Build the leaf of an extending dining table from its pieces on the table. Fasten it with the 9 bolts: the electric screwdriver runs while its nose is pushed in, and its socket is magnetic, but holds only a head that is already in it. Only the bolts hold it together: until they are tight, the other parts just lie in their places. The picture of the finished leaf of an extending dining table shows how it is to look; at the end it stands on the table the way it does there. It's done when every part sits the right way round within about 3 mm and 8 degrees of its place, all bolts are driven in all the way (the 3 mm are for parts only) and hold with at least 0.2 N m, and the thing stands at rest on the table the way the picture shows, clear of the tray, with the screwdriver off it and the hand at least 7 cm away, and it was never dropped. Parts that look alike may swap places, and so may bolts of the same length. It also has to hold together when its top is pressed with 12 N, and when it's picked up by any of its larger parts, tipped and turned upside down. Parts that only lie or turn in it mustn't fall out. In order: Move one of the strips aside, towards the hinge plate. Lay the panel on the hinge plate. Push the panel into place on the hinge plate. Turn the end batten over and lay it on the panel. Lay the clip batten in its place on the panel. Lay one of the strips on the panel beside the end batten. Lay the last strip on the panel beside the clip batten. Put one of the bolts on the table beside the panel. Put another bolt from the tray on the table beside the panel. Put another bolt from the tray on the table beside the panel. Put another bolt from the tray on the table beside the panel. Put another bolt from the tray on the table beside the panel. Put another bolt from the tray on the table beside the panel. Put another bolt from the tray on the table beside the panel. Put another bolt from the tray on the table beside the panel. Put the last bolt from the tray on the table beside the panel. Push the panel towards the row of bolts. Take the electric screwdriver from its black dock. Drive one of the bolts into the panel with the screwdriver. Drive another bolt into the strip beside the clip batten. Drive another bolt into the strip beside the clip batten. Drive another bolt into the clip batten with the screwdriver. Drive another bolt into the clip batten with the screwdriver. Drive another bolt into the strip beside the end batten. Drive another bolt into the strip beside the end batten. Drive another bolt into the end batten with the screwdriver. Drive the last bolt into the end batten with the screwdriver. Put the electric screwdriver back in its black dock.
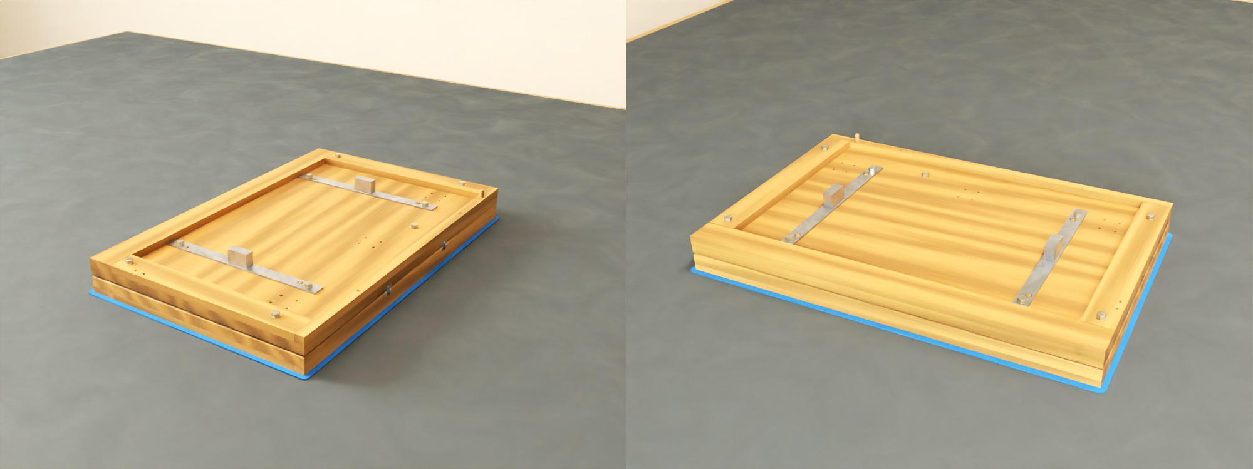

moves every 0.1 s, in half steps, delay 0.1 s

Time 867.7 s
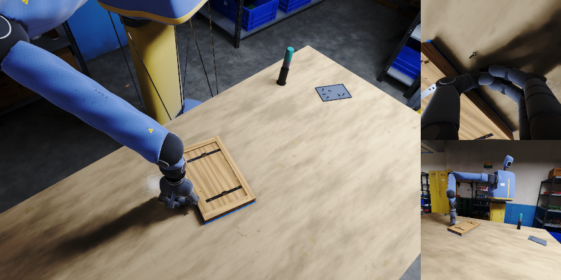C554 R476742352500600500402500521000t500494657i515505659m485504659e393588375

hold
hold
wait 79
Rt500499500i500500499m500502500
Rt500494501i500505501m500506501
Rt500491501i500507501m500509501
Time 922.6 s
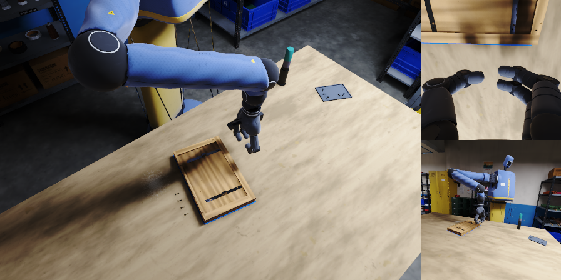C554 R539721406500600500465500594024t500476658i515522660m485523660e448592364

R585494562501536498500e600512508
R583492562501536498500
R582492559500536500500
R584492560500538500500
R584498560500538500500
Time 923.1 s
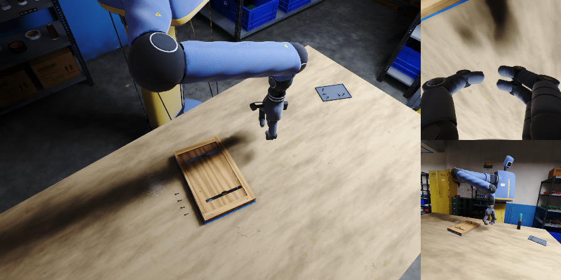C554 R562720422500600500498500600024t500476658i515522660m485523660e475595367

R584500560500538500500e594514529
R582500559500536500500
R583498562498536499500e595496537
R580498563499536497500e598484540
R583494562499536497500
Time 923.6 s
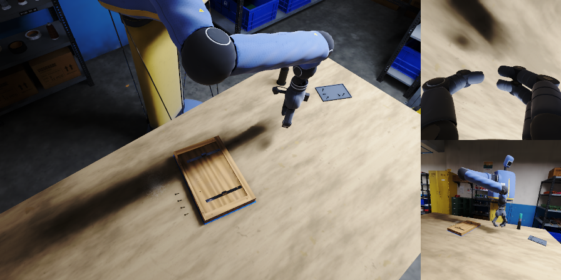C554 R584721437499600500532500595024t500476658i515522660m485523660e502598376

R581500561500538500500
R584500560500538500500e582518548
R584502558501536498500e580510552
R584500560499536497500e585488556
R583498562499536497500e585488562
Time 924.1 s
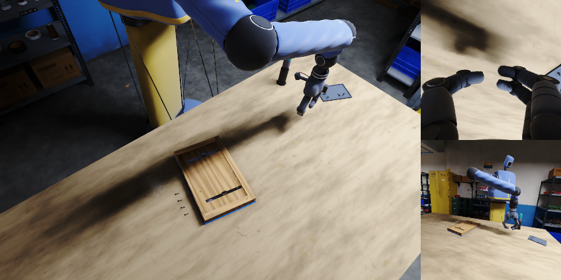C554 R609722454500600500565500576024t500476658i515522660m485523660e530597391

R584500564500536500500
R584500564500536500500
R584504564499538497500e570524567
R585500562499538497500
R579500560499536497500e563516573
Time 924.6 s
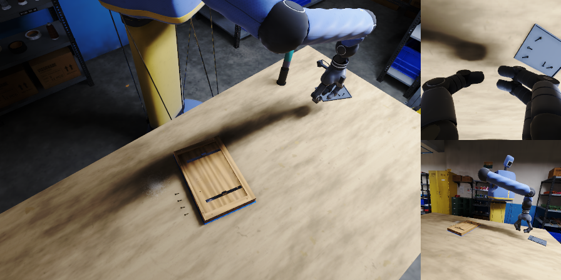C554 R631723470499600500587500550024t500476658i515522660m485523660e550600409

R580500563499536497500e568492582
R582502564499536497500e569492586
R583504562499536497500
R583504562501538498500
R577506561501536498500
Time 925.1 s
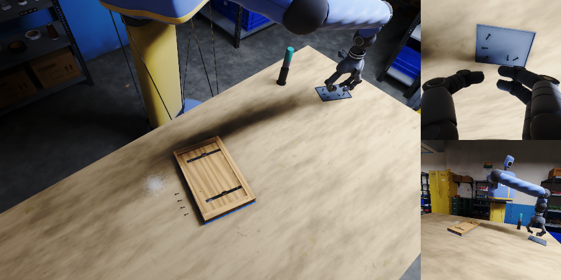C554 R651724484500600500598500522024t500476658i515522660m485523660e564600427

R563522552498530499500e544528589
R551536538499522497500
R530550521499514497500
R510554506
R499542502
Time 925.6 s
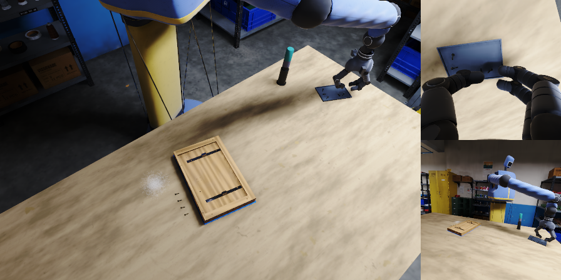C554 R665734494499600501600501500024t500476658i515522660m485523660e574610449

R497522501
R497506501
R499500502
hold
hold
hold
